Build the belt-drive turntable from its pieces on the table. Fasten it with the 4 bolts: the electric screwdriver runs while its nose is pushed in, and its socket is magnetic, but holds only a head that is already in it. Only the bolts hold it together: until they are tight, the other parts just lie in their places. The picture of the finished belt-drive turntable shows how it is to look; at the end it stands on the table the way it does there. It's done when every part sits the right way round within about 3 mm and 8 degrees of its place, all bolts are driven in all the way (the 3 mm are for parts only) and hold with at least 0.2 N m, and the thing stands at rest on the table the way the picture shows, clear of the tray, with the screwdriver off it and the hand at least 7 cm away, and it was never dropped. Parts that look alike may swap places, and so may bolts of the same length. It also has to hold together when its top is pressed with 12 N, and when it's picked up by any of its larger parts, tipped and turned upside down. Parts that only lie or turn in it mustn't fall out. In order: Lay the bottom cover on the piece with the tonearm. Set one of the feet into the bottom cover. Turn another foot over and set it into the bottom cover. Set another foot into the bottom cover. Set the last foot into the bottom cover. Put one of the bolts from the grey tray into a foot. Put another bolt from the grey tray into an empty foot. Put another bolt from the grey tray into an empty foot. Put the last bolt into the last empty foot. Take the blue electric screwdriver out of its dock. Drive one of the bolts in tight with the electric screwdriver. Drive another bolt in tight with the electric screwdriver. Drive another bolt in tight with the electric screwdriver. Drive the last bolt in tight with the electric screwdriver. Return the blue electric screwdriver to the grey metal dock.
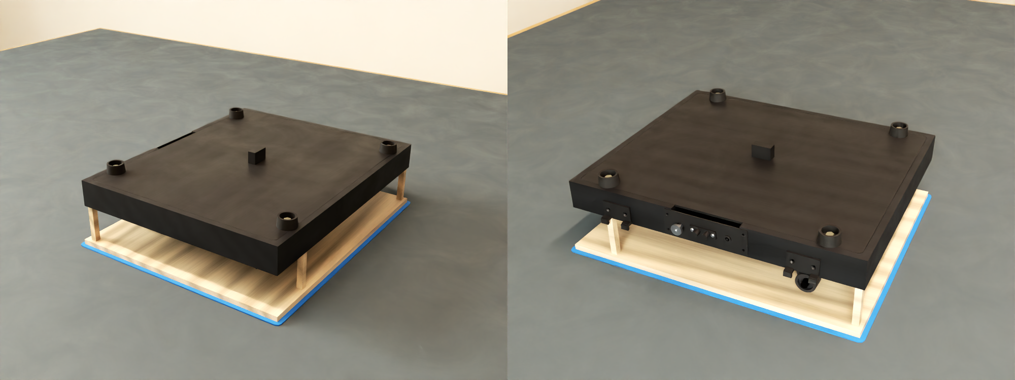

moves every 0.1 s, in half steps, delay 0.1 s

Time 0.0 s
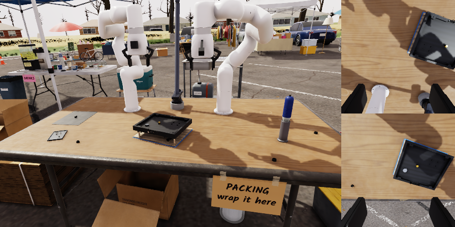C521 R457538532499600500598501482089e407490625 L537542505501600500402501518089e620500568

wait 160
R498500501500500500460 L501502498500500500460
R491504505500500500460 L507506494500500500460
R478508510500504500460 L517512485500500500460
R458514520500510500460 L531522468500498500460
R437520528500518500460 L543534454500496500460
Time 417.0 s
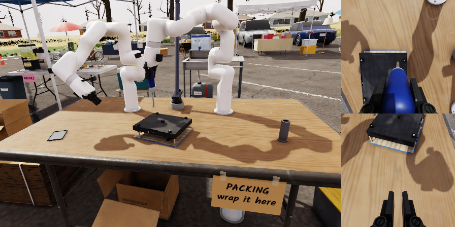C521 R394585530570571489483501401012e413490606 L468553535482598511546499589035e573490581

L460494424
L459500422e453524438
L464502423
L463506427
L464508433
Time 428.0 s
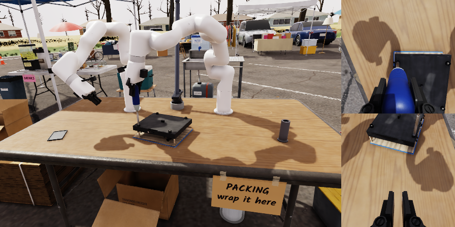C521 R394585530570571489483501401012e413490606 L453567505481598510546500589035e553502558

hold
hold
hold
hold
hold
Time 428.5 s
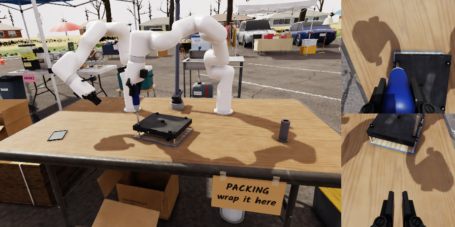C521 R394585530570571489483501401012e413490606 L453567505481598510546500589035e553502558

L502518501
hold
hold
hold
hold
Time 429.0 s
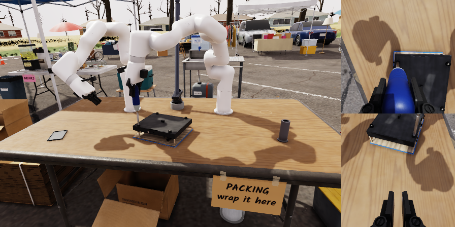C521 R394585530570571489483501401012e413490606 L453567505481598510546500589035e553502558

hold
hold
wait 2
Le490500509
hold
hold
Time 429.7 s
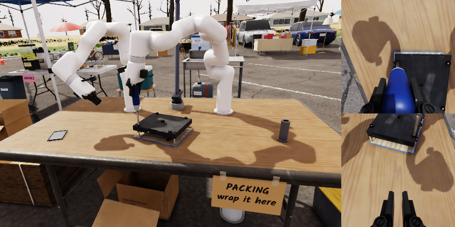C521 R394585530570571489483501401012e413490606 L453567505481598510546500589035e552502559

hold
hold
hold
hold
hold
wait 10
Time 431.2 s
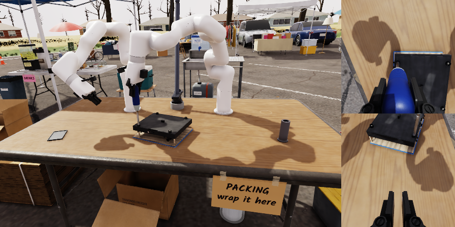C521 R394585530570571489483501401012e413490606 L453567505481598510546500589035e552502559

hold
hold
hold
hold
hold
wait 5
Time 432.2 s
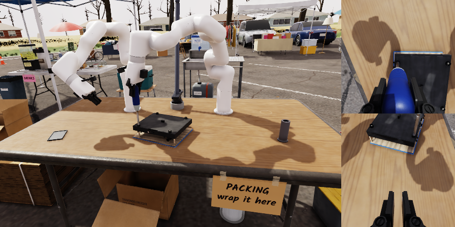C521 R394585530570571489483501401012e413490606 L453567505481598510546500589035e552502559

hold
hold
hold
hold
hold
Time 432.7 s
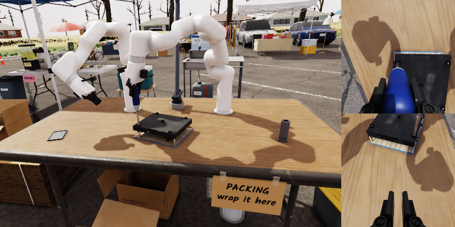C521 R394585530570571489483501401012e413490606 L453567505481598510546500589035e552502559

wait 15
L502514501
L502506499
L500494500
L498476499
L497458497
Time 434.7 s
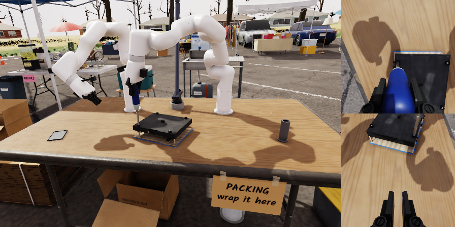C521 R394585530570571489483501401012e413490606 L452566505481598511546499589035e552502559

L502448493
L513460486
L535478476
L556482463
L572484459
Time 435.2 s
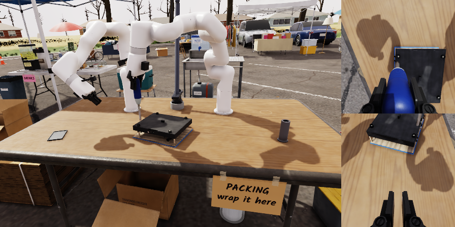C521 R394585530570570489483501401012e413490606 L459557499482598510546499589035e555501558

L578490461
L580492461
L580496459
L582498458
L578498461
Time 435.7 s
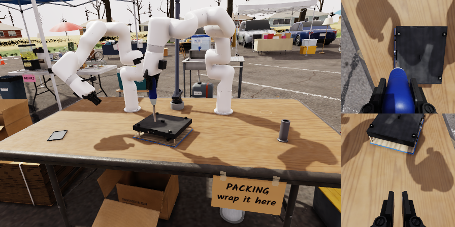C521 R394585530570570489483501401012e413490606 L480556489482598511546499589035e564496561

L569498466
L556500472
L539500483
L526498489
hold
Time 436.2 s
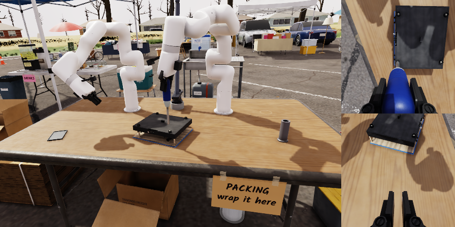C521 R394585530570570489483501401012e413490606 L494556482482598511546499589035e568495562

L504498499
hold
L500498500
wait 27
L500500500
L499508498
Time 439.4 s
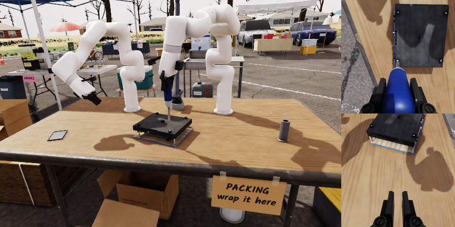C521 R394585530570571489483501401012e413490606 L494556482482598511546499589035e568495562

L501518498
L501526498
L502526499
L502520501
L500514500
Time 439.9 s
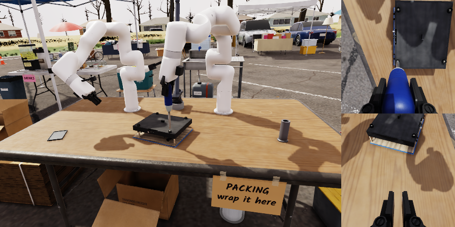C521 R394585530570571489483501401012e413490606 L494563482482598511546499589035e568495561

L500508500
L500508500
L502508501
L502508501
L502512501
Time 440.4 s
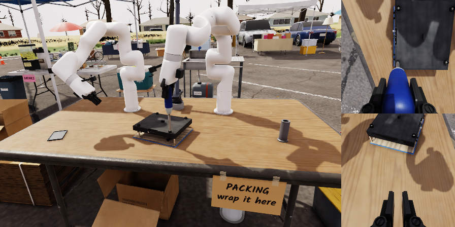C521 R394585530570571489483501401012e413490606 L495565482481598511546499589035e568495562

L502514501
L503516503
L503516503
hold
hold
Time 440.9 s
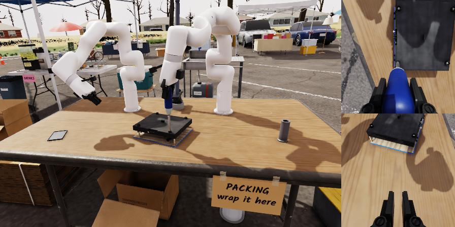C521 R394585530570571489483501401012e413490606 L494565482481598511546499589035e568495562

hold
hold
hold
L506514500501500498500
hold
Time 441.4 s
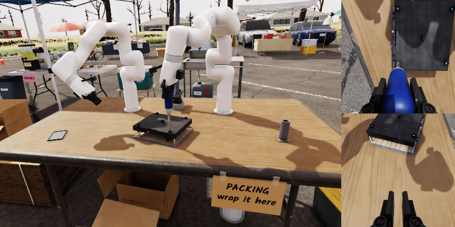C521 R394585530570571489483501401012e413490606 L495565482481598511546499589035e568495562

hold
hold
hold
hold
hold
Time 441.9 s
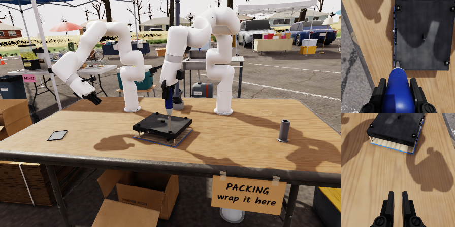C521 R394585530570571489483501401012e413490606 L495566482481598511546500589035e569495562

hold
hold
hold
hold
hold
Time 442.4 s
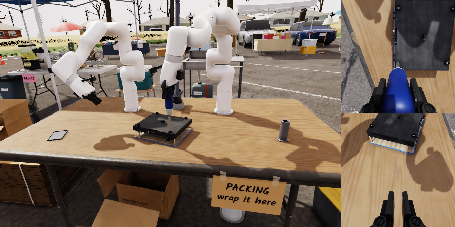C521 R394585530570571489483501401012e413490606 L495566482481598511546500589035e569495562

hold
hold
hold
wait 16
L502512501
L502514501
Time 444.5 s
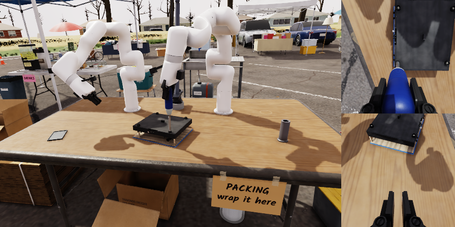C521 R394585530570571489483501401012e413490606 L495566482481598511546500589035e569495562

hold
L501514502
L501516502
hold
L503514503
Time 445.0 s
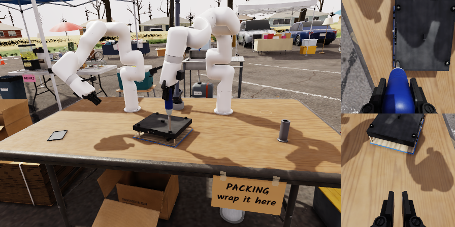C521 R394585530570571489483501401012e413490606 L495566482481598511546499589035e568495562

L503514503
L501516504
hold
L501516504499502498500
hold
